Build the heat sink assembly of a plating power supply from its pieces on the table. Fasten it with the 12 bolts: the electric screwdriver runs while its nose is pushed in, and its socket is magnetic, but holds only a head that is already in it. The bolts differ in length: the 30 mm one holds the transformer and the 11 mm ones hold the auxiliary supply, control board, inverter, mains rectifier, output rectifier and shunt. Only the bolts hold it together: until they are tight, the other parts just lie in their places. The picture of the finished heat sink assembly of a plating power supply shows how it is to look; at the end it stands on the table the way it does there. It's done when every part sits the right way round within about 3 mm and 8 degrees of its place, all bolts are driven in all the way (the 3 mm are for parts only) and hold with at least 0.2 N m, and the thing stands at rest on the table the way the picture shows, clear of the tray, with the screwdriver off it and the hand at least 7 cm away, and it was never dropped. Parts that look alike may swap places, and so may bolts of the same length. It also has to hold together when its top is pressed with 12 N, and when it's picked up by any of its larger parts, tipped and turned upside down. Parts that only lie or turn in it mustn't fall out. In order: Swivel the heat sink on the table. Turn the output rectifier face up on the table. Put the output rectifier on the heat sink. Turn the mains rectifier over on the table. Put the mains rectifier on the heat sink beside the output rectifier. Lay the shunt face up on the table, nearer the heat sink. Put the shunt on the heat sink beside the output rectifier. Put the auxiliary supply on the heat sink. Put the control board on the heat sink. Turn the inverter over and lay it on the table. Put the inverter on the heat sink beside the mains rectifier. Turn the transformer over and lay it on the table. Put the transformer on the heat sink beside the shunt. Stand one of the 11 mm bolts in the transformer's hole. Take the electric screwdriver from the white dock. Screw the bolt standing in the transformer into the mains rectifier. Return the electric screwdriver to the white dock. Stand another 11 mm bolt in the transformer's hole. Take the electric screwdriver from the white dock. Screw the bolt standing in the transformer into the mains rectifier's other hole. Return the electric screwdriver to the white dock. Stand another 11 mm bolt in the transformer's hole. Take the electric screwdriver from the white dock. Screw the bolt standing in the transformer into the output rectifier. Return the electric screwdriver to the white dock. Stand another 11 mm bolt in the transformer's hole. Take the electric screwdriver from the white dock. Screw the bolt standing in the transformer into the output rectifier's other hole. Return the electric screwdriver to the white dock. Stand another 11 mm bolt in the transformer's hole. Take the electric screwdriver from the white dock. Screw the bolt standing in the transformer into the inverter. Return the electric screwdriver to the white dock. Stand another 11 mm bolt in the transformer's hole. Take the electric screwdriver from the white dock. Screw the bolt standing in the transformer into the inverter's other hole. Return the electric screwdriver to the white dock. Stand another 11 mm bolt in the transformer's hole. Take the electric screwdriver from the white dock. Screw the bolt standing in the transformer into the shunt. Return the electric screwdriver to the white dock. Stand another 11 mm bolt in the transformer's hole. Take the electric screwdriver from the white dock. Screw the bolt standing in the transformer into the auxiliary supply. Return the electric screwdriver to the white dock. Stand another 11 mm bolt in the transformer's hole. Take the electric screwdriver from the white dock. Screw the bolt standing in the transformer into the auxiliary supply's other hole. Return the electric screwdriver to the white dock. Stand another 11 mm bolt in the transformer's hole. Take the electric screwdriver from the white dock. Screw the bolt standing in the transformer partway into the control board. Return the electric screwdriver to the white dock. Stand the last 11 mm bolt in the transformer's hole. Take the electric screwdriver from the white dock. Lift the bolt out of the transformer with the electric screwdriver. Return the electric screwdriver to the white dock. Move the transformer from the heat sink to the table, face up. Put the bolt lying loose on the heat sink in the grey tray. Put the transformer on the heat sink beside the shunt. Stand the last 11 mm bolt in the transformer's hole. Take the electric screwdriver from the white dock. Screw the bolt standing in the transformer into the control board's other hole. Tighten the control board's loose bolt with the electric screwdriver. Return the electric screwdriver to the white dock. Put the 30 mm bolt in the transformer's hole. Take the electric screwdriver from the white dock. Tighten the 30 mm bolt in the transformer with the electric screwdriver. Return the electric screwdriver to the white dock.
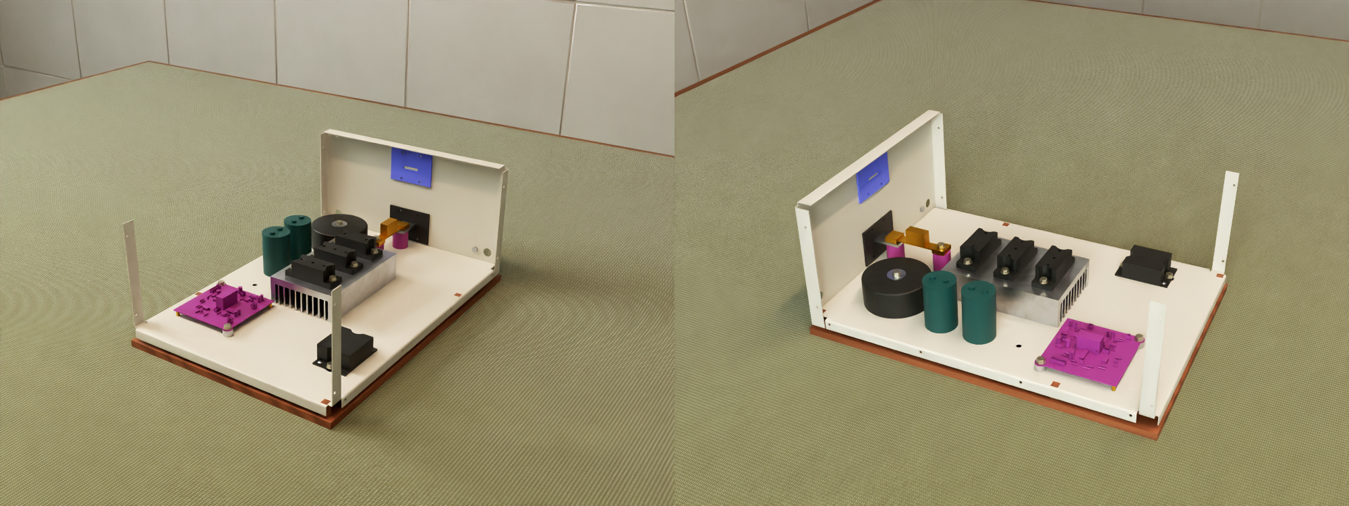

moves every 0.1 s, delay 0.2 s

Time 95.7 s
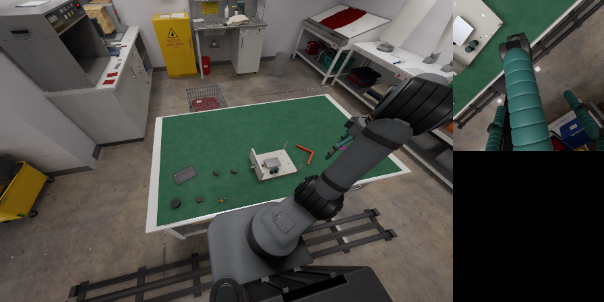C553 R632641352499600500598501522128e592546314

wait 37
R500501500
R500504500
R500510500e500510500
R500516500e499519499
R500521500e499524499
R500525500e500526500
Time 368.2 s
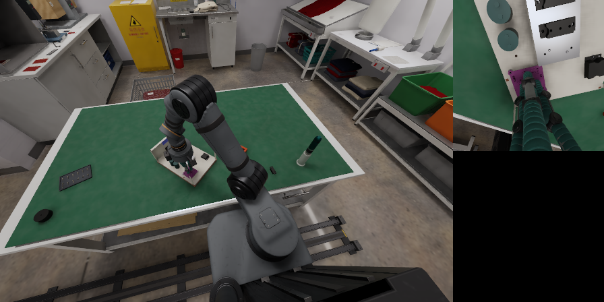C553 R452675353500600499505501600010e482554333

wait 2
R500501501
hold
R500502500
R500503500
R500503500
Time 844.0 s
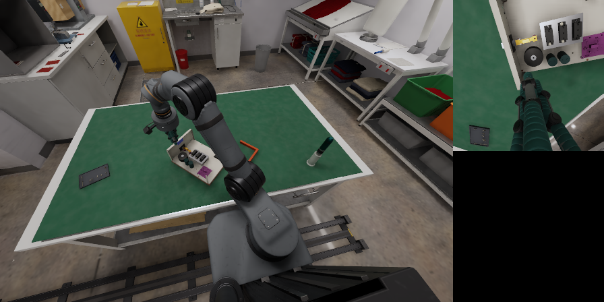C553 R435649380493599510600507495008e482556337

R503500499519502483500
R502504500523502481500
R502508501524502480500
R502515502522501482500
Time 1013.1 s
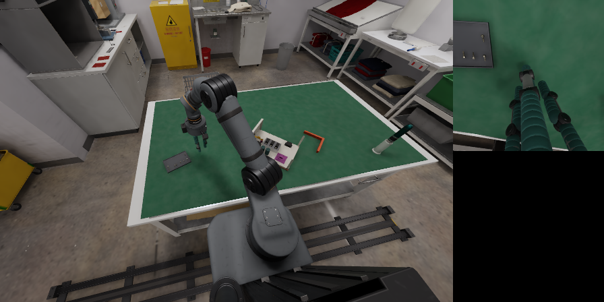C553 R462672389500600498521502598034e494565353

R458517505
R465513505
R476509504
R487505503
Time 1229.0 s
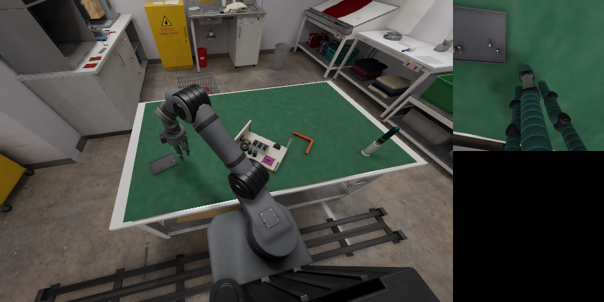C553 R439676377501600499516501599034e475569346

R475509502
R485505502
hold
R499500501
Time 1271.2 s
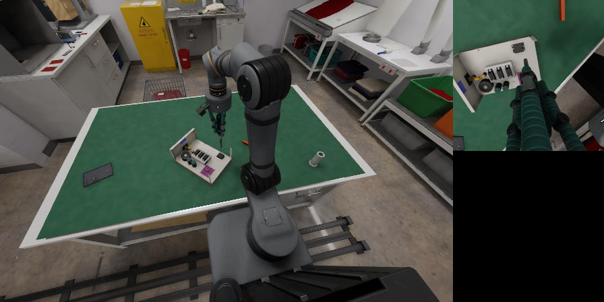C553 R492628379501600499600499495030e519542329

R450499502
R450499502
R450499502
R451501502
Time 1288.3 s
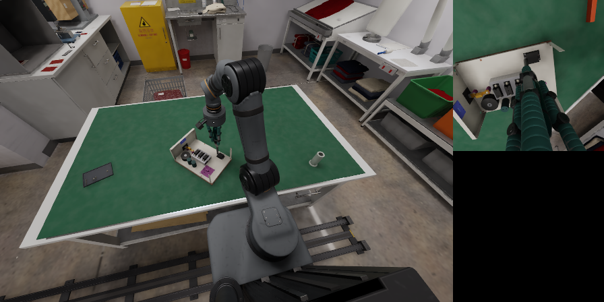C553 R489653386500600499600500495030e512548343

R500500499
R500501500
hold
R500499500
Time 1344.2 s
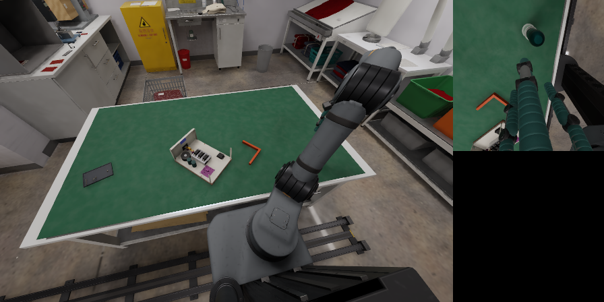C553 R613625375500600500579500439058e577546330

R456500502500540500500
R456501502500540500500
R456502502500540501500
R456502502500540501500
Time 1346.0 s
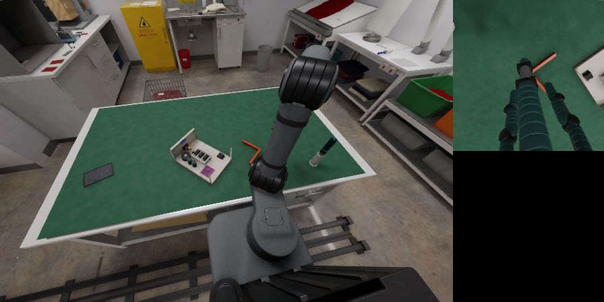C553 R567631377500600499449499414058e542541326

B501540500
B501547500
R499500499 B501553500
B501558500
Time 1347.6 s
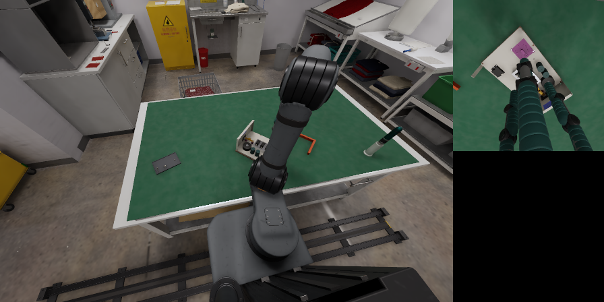C553 R567630377500600499449499414058e543541326

B501531500
B500523500
B500515500
hold
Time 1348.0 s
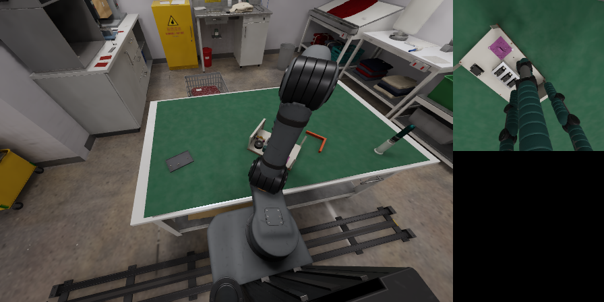C553 R567630377500600499449499414058e542541326

hold
hold
hold
hold
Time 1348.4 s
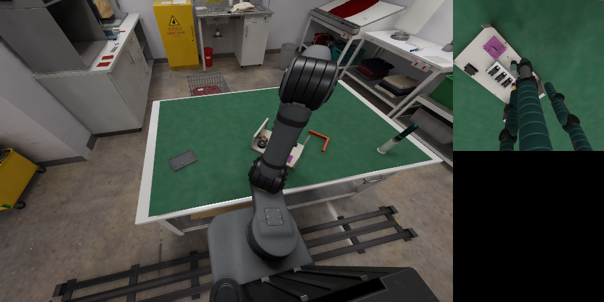C553 R567630377500600499449499414058e543541326

hold
hold
hold
hold
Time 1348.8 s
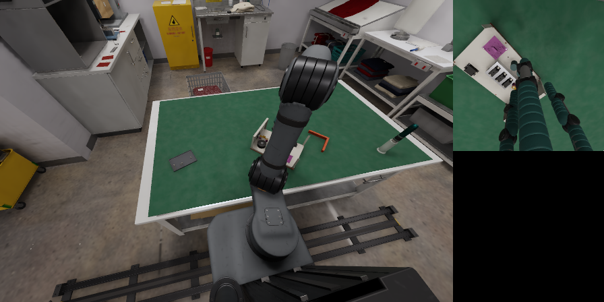C553 R567630377500600499449499414058e543541326

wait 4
R498501500500500500476
R492503500
R484507501
R473512502
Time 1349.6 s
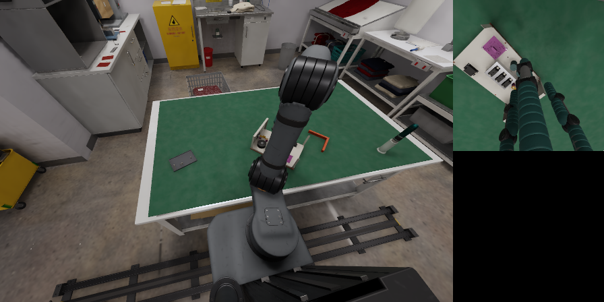C553 R567631377500600499449499414057e542541326

R464516502
R459518501
R457519501
R455519501
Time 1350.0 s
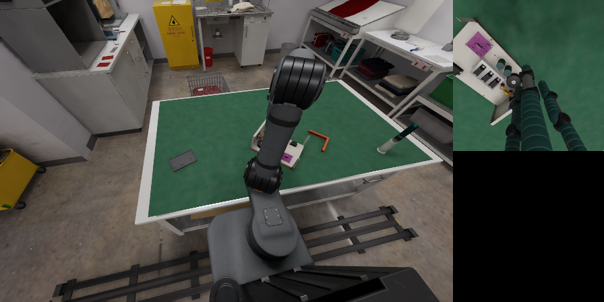C553 R556636378500600499449499414034e537541327

R455519502
R455520502
R454520502
R454519502
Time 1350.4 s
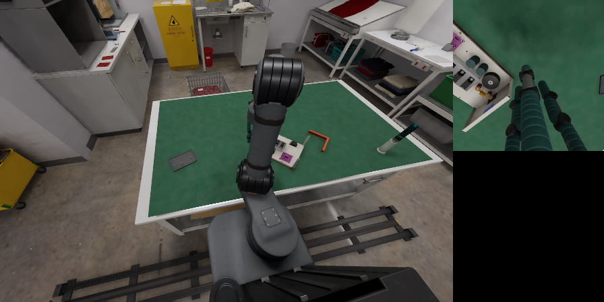C553 R534645378500600498449499414034e528541328

R455519502
R455520502
R455520502
R455519502
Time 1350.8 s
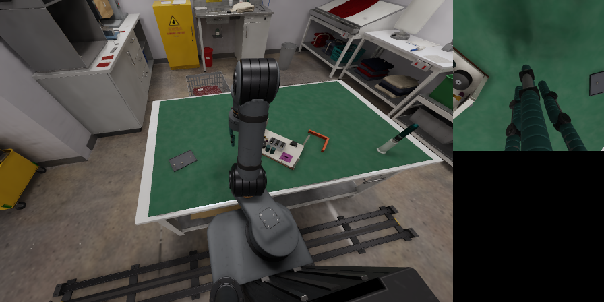C553 R514654379500600498449499414034e518544333

R455519501
R455519502
R455519503501500501500
R455519502
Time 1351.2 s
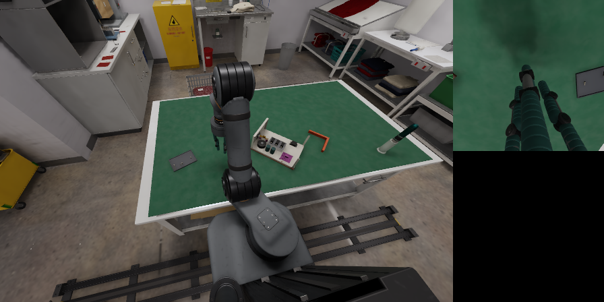C553 R494663379501600498449499414034e506548339

R455519501
R455519502
R455520502
R455520502
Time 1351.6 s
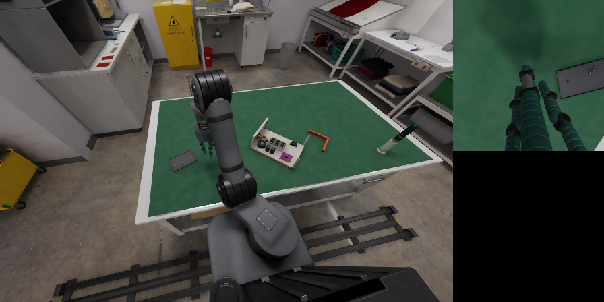C553 R477671380501600498449499414034e492555343

R457518502
R461516502
R468513502
R478509502
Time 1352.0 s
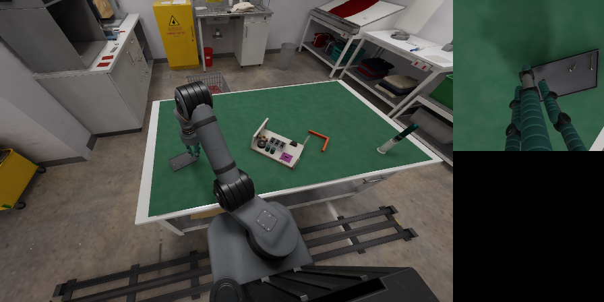C553 R455680381501600498449499414034e479564346

R488505501501500501500
hold
hold
hold
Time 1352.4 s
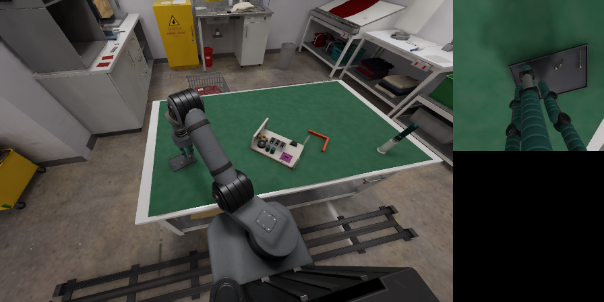C553 R447684381500600499449499414034e472570347

R500500501
hold
hold
hold
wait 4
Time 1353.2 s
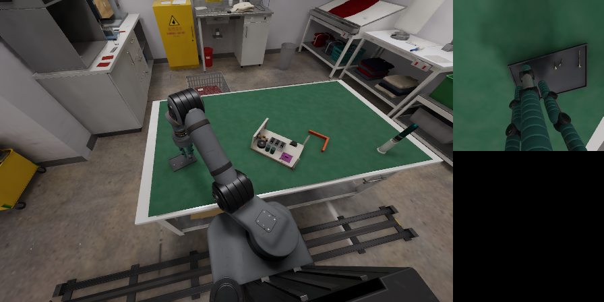C553 R447684381500600499449499414034e472570346

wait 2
R500500500500500500480
hold
R501502500
R502503500
R503504501
R503504501501499500500
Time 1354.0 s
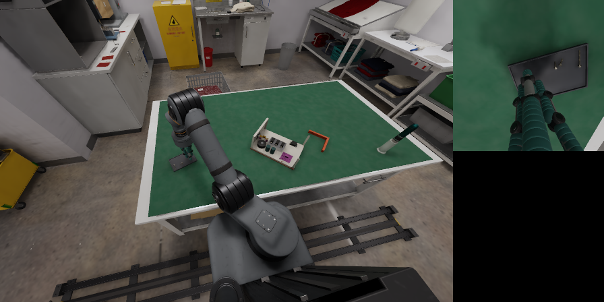C553 R447684381500600499449499414014e472570347

R503505500
R501505500
R501505500
R501504500
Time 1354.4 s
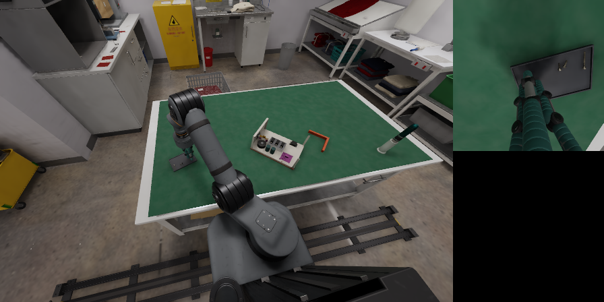C553 R448686382500600500450500413014e472571347

R500503500
R500503500
R500503500
R500502500
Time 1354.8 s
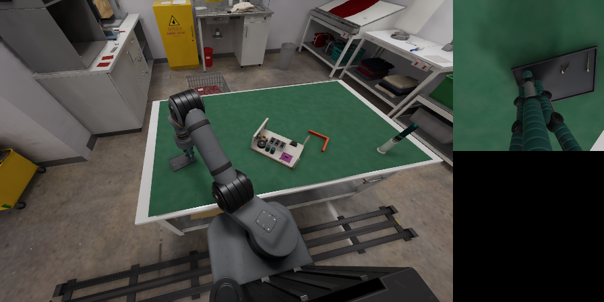C553 R449688382500600500450500413014e472572348

R500502500
R500502500
R500500500
hold
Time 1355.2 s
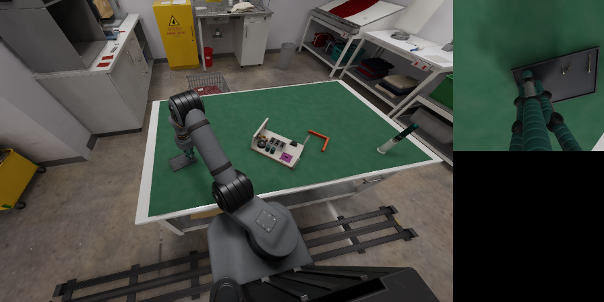C553 R449689382500600500450500413014e472572348

hold
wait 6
R500500499
hold
hold
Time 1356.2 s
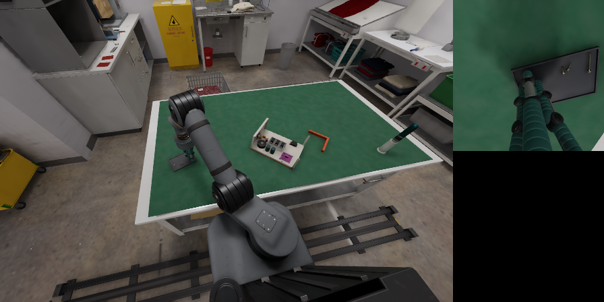C553 R449689382500600500450500413014e472572348

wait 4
R501500500
R501500500500500500493
hold
hold
hold
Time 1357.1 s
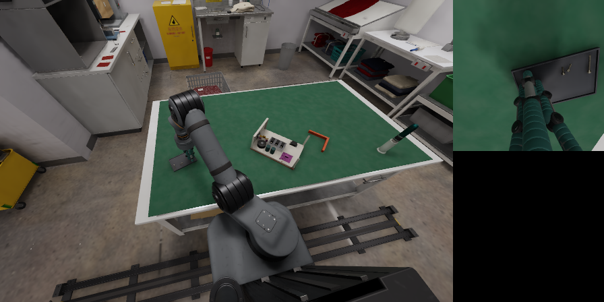C553 R449689381500600500450500413014e472572348

hold
R500500500500500500497
hold
hold
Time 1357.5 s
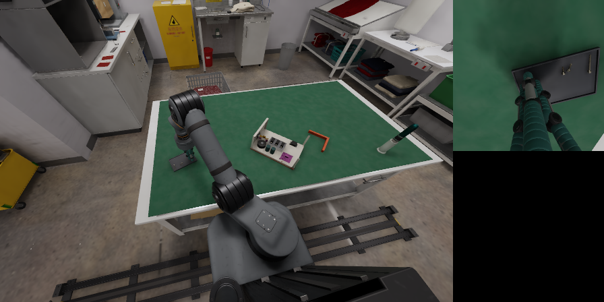C553 R449689381500600500450500413009e472572348

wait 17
R499499500
R499496500500499500500
R499492500500497500500
R500488500500493500500
R499484500500485500500
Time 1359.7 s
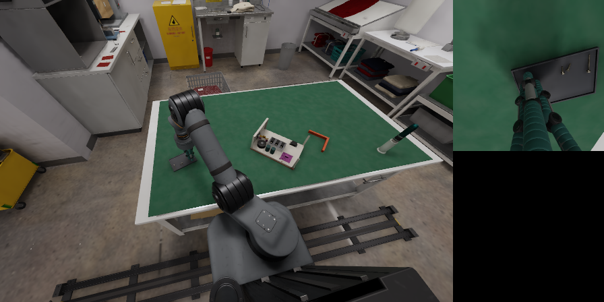C553 R449688381500600500450500413009e472572348

R498480499500476500500
R497478499499468500500
R496477499499463500500
R495477499500461500500
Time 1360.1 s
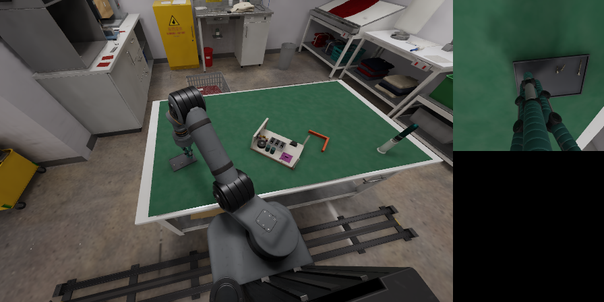C553 R448681381500600500471500404009e474567345

R495478498500461500500
R496477499500461500500
R496477500500461500500
R496477500499461500500
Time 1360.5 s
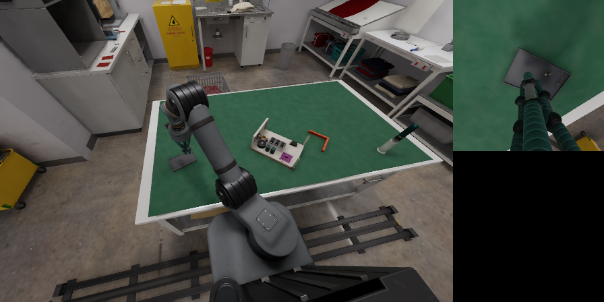C553 R446671381500600500529500404009e476563343

R496477499499462499500
R495477499500462500500
R495478498500462500500
R496480498500465500500
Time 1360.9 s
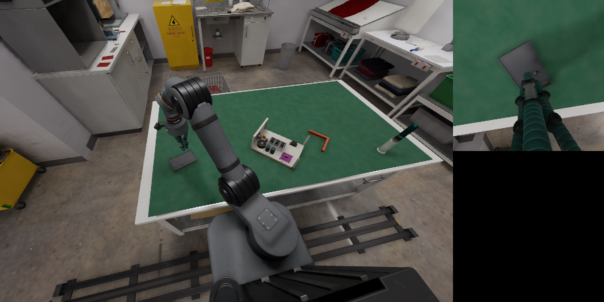C553 R444660380500600499577500437009e479559341

R497484499500471500500
R498489500499480500500
R499494500499489500500
R499498500500495500500
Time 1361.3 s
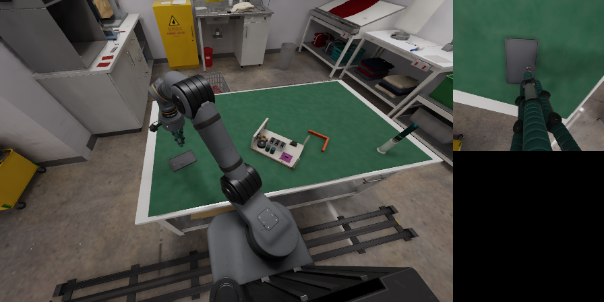C553 R442651379499600500599501484009e481557339

hold
hold
R500500500
hold
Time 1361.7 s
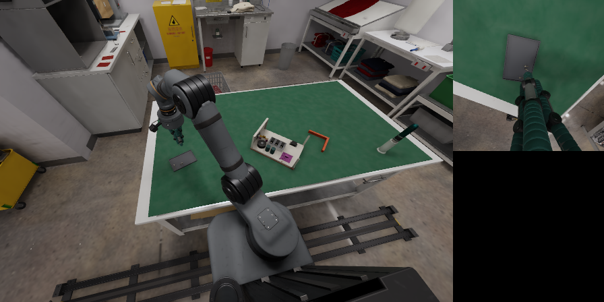C553 R442650380499600500600501494009e481557340

B500496500
B500488500
B500478500
B499469500
B499462500
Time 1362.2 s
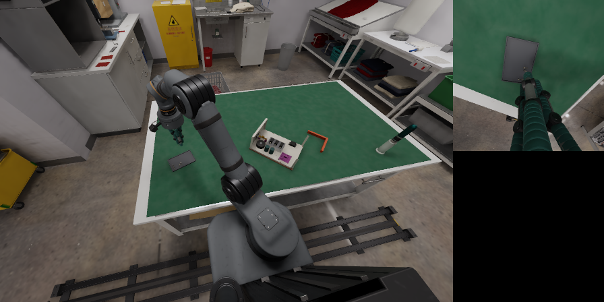C553 R442650379500600500600500494009e480557339

B499455500
B499449500
B499443500
B498438500
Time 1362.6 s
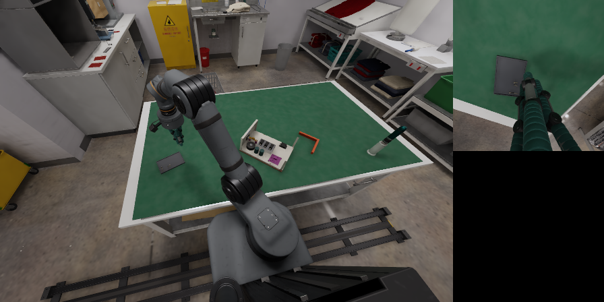C553 R442650380500600500600500494009e479557339

B499435500
B499433500
B498431500
B498431500
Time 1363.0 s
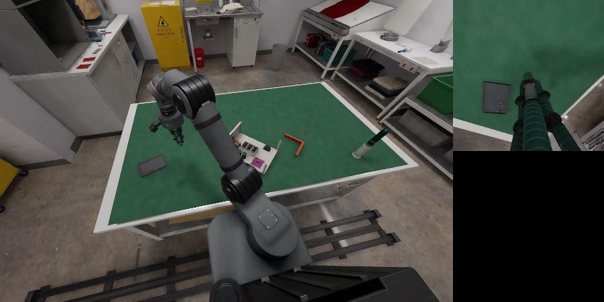C553 R442650380499600500600501494009e477557339

B499432499
B499434499
B498437500
B499442500
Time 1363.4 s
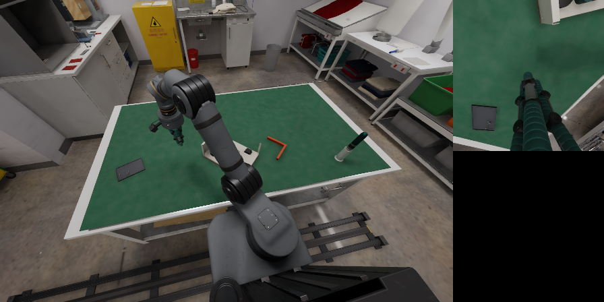C553 R442650380499600500600501494009e477557339

B499447500
B499453500
B500460500
B499467500
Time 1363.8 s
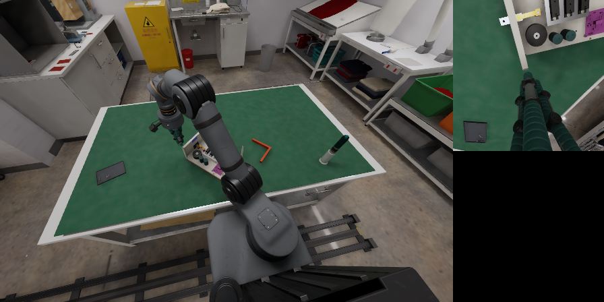C553 R442650379499600499600501494009e478557339

B499476500
B500484500
hold
hold
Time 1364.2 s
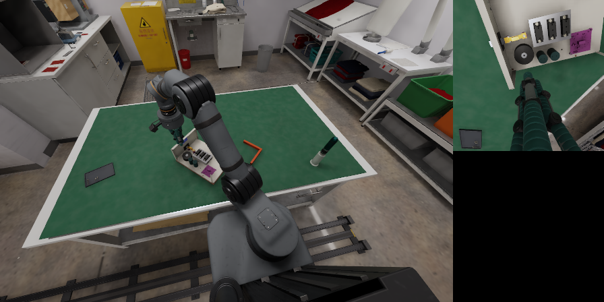C553 R442650380499600500600501494009e479557339

R499500499500500499500
hold
hold
hold
